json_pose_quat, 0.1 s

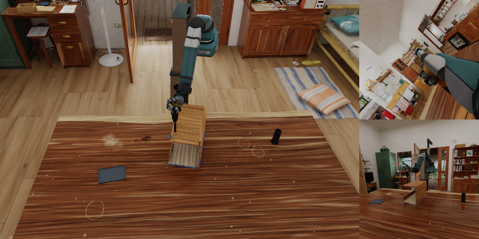R 18 -794 392, 52 -85 8, -85 -52 6, 0, tips 69 92 79, 22 34 72, 5 30 63. Base. Camera 158 -1765 1282, -11 72 -69, 99 15 1
{"arm": {"position": [0.018, -0.794, 0.392], "rotation": [0.376, 0.602, -0.314, 0.630], "gripper": 0.000, "thumb": [0.069, 0.092, 0.079], "index": [0.022, 0.034, 0.072], "middle": [0.005, 0.030, 0.063]}, "base": [0.000, 0.000, 0.000]}

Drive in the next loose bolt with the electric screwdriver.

{"arm": {"position": [0.017, -0.794, 0.387], "rotation": [0.377, 0.600, -0.314, 0.632], "thumb": [0.064, 0.096, 0.080], "index": [0.022, 0.036, 0.064], "middle": [0.005, 0.034, 0.057]}}
